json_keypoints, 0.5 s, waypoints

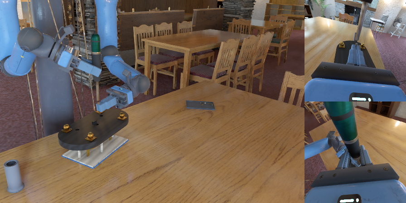R 454 -20 309, 38 81 -46, 91 -42 0, 30. L 450 -9 169, 26 -95 -16, -97 -26 0, 2. Base. Camera 1291 -403 573, -74 55 -38, 58 81 3
{"right": {"points": [408.9, -116.8, 363.4, 431.7, -9.5, 308.5, 477.0, -30.7, 308.7]}, "left": {"points": [418.7, 105.8, 187.7, 439.2, -11.5, 169.0, 460.1, -5.8, 169.0]}, "base": [0.0, 0.0, 0.000]}

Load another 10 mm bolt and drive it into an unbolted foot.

{"right": {"points": [407.2, -115.4, 356.3, 443.6, -14.5, 301.6, 461.7, -23.0, 301.7]}, "left": {"points": [418.5, 105.8, 187.8, 439.8, -11.3, 169.2, 459.1, -6.0, 169.2]}, "base": [0.0, -0.1, 0.000]}
